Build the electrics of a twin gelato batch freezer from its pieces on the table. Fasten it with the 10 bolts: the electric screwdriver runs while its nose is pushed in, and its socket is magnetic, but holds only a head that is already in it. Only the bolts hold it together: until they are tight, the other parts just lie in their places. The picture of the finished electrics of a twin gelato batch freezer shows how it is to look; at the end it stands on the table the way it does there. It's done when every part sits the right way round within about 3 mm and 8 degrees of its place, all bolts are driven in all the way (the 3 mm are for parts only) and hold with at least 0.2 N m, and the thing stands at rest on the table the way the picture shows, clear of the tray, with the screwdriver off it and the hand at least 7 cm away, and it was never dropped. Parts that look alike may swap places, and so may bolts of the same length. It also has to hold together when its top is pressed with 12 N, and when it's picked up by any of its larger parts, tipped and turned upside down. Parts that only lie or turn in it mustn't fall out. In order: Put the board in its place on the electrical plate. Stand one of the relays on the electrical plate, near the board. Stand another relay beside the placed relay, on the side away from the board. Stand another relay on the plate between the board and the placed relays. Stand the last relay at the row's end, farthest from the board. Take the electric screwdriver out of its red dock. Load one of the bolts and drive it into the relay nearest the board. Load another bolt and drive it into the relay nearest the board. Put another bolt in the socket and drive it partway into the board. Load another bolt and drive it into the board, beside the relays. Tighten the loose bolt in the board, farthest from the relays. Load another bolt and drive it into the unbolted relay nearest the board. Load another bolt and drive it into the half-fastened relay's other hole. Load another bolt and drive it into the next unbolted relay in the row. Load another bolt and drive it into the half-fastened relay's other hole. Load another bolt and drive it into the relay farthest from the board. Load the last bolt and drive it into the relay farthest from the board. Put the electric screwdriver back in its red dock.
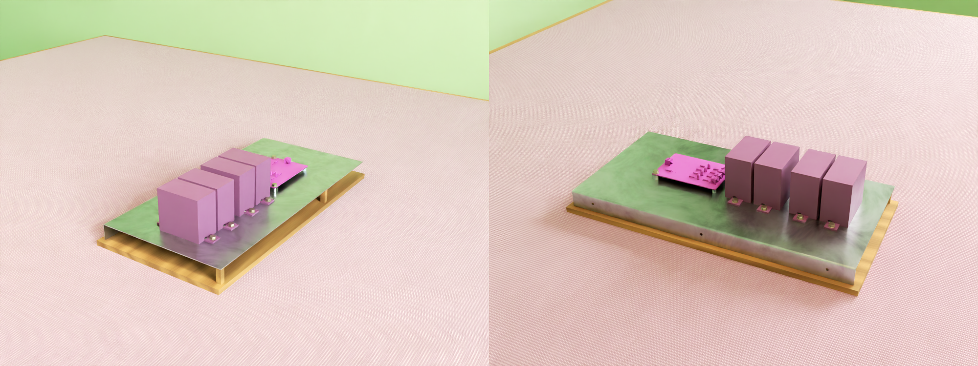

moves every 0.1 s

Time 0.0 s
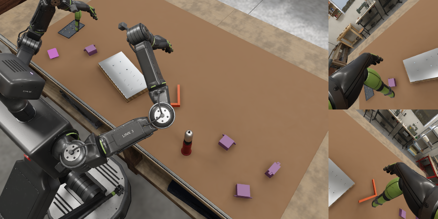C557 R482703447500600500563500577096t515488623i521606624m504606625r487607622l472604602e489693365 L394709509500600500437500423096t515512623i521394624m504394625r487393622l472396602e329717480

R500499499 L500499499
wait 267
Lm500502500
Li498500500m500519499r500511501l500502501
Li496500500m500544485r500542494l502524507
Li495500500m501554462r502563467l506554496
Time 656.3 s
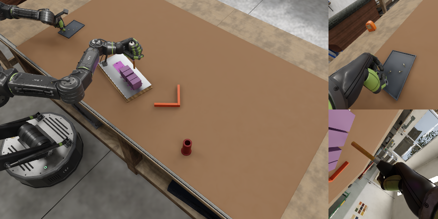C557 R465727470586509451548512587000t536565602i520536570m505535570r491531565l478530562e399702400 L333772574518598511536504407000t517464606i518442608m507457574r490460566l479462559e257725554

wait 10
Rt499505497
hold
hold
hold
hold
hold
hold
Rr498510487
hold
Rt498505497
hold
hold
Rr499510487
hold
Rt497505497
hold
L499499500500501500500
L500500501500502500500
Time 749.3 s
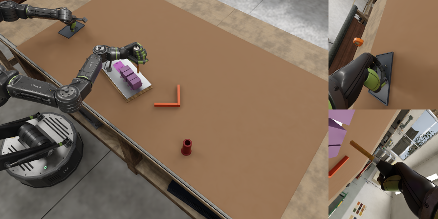C557 R471726462588507453547510588000t535564603i520536570m505535570r491531564l478531561e397706392 L345776577479598503506504400000t518460606i519447607m506455562r490457556l478458551e279719545

Rt498506497 L490494503
L486496505500499500500
Rt498506496 L484498505500498500500t500496498
Ri502507486 L484500504
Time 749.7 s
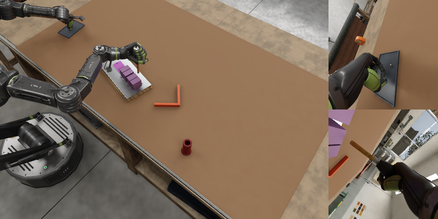C557 R471725462588507453547510588000t535564603i520536570m505535570r491531564l478531561e397706392 L340775579479598502508504400000t518459606i519446608m506455562r490457556l478458551e275719548

L488502503500499500500
Rt498505497 L493503502
Rt499502499 L496504500
Rt499501499 L498503499i501505497
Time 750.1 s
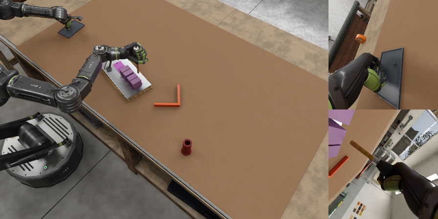C557 R471725462588507453547510588000t535564602i520536570m505535570r491531564l478531561e397706392 L337776579479598502509504400000t518459606i519446608m506455562r490457556l478458551e272720550

Rt499501499
Rr498510491 L499500500
hold
hold
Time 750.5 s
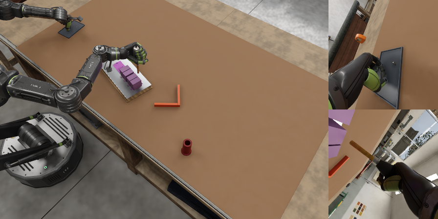C557 R471725462588507453547510588000t535563602i520536570m505535570r491531564l478531561e397706392 L337777579479598502509504400000t518459606i520447608m506455562r490457556l478458551e272720549

Ri501508486
hold
Lt500497499i500503498
Rr499511491 Lt500499500i500501500
Rt499503499 Lt500501500i500499500
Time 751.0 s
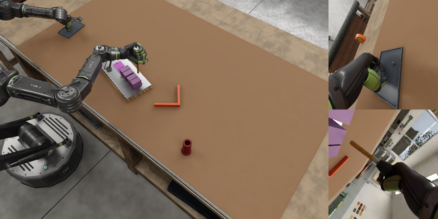C557 R471725462588507453547510588000t535563602i520536570m505535570r491531564l478531561e397706392 L337777579479598502509504400000t518459606i519447608m506455562r490457556l478458551e272720549

Lt500502500i500498500
hold
Rt499502499 Li500498500m500501504r500501502l500501501
Lt500501500m500501505l500500503
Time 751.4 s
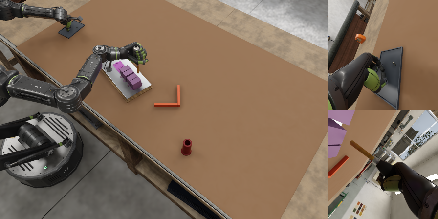C557 R471725462588507453547510588000t535563603i520536570m505535570r491531564l478531561e397706392 L337777579479598502509504400000t518461606i519445608m506456563r490457556l478458551e272720549

Ri500508486 L499498500
Lt500501500i500499500r500500502l500500502
L498497500t500501500i499499500m500500502r500501504
Rt499503498 L498496499t500504500i499496500m500500504r500501505l501502503
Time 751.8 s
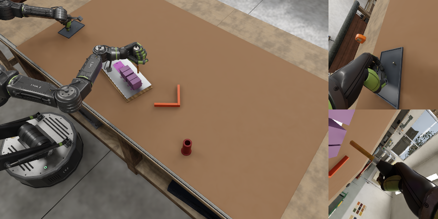C557 R471725462588507453547510588000t535563603i519536570m505535570r491531564l478531561e397706392 L337777579478598502509504400000t518462606i519443608m506456568r490458560l478459554e272720549

L498493499m500500505r500501505l501502503
Rt498504498 L499491499t500505500i499496500m500501503r500501503l500501502
L499492500m500500502r500500502l500500502
Rt498504498i501507486 L498494500m500500502r500500502
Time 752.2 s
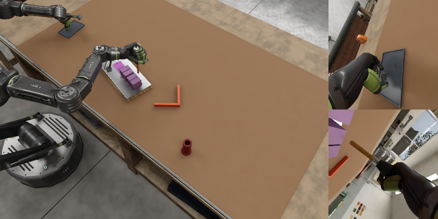C557 R471725462588507453547510588000t535564603i519536570m505535570r491531564l478531561e397706392 L337774579479598502509504400005t518467606i518439608m506457572r490460565l478460557e272719550

Rt498505498 L498493500
L499492501l500500501
Rt498505497 L499494501l500501501
hold
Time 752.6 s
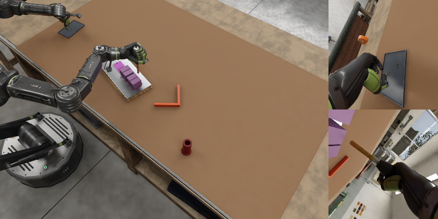C557 R471725462588507453547510588000t535564602i520536570m505535570r491531564l478531561e397706392 L337772580478598502509504400006t518468606i518438608m506457574r490460566l478461559e272718550

Rt498506496
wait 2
Rt498506496i502507486r499510491
hold
Rt499505497
Rt499502499
Rt499501499 L499499500499502499500
L499498500499505499500
Rt499502499 L499499501497509498500e491496506
L499499502496512497500
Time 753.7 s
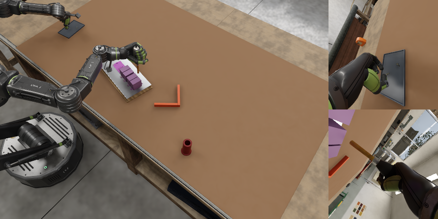C557 R471726462588507453547510588000t535563603i520536570m505535570r491531564l478531561e397706392 L337772580480598502501502400006t518468606i518438608m506457574r490460566l478461559e269717552

L499499502495515497500
Ri501508486 L499499502494517497500t500497500i501504500
L499499502494518496500t500498499i500502499r500500499l501500500
L499499502494518496500t500494498i501506497m500500498r500500497l501499498
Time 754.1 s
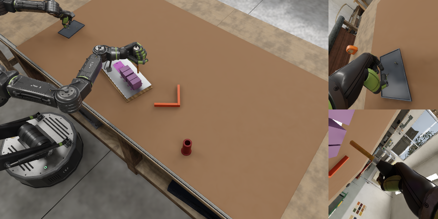C557 R471725462588507453547510588000t535563603i520536570m505535570r491531564l478531561e397706392 L337772581485599498477494403003t518466606i518440608m506457574r490460566l478461559e261716555

L500499502495518496500t501490495i502509495m500500497
L500500502495518495500t501490496i502509496m500500497r500500497l501500497
L499499502495518495500i501506498m500500497r500500497l500500498
L499499503495518495500t499505502i498495504m500500503r500500502l500500502
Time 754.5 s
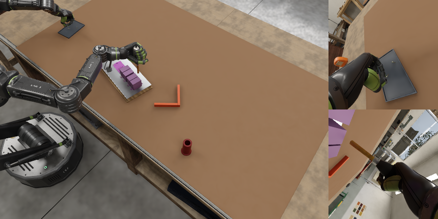C557 R471725462588507453547510588000t535563603i520536570m505535570r491531564l478531561e397706392 L338772582489599494451490413000t518459603i520447604m506457570r491460562l479461556e253717557

L499499502495518495500t499506503r500500502e485499503
Ri500508486 L499499502496518495500i499495503m500500502l500500502
L499499503496518494500m500500501r500500502l500500501
L499500503496518494500
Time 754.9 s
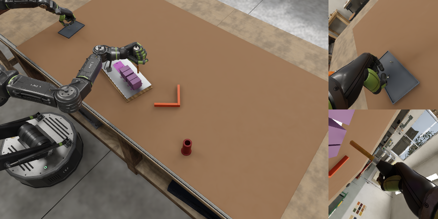C557 R471725462588507453547510588000t535563603i519536570m505535570r491531564l478531561e397706392 L338772582494599490429489431000t517464606i519442608m506457573r491460565l479461559e247717558

Rt499503498 L499499503497518494500
Rt499504498l501510490 L500499502497518494500
L499500503497517494500
L500499503497518494500
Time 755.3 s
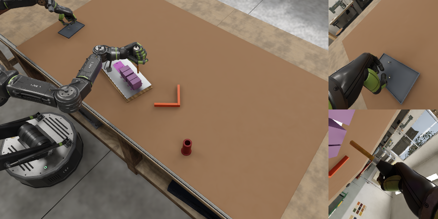C557 R471725462588507453547510588000t535564603i519536570m505535570r491531564l478531561e397706392 L339772584500599486412493452000t517465606i519442608m506457574r491460566l479461559e244720558

Rt498504498i501507486 L500500503497518494500
Rt498505497 L500500502498518493500
L499499502498517493500
L499500501498515494500
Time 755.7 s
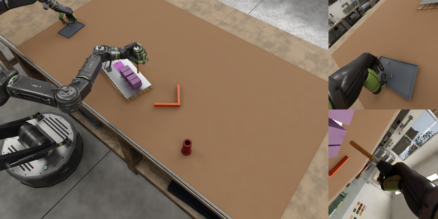C557 R471725462588507453547510588000t535564603i520536570m505535570r491531564l478531561e397706392 L339772585505598482403500477000t517465606i519442608m506457574r491460566l479461559e245723557

Rt498505497 L499500500499511496500
L499500500500507497500
Rt498506497l501509489 L499499500500504498500
hold
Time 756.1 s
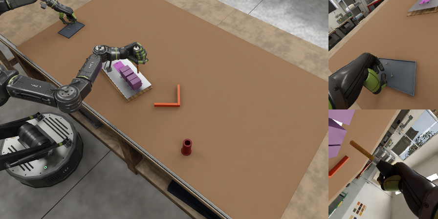C557 R471725462588507453547510588000t535564603i520536570m505535570r491531564l478531561e397706392 L340773585507598480401505489000t517465606i519442608m506457574r491460566l479461559e247725557

Rt498506496i502507486 L498499500
hold
Rt498505496
Rt499502499
Rt500501500
hold
Rr499510490
hold
hold
Ri501508486
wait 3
Rt498503498
Rt498504498
Rt498504497
Rt498503498r499511491
Rt499502499i500508486
L499499499500501500500
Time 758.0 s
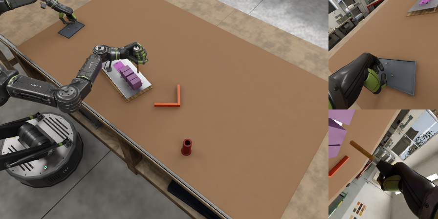C557 R471725462588507453547510588000t535563603i520536570m505535570r491531564l478531561e397706392 L339773585507598480401505489000t517465606i519442608m506457574r491460566l479461559e247725557

L499499499500503500500
Rt499503499 L500500498500506500500
L499501497500509500500
Rt498504498 L499502497500511500500
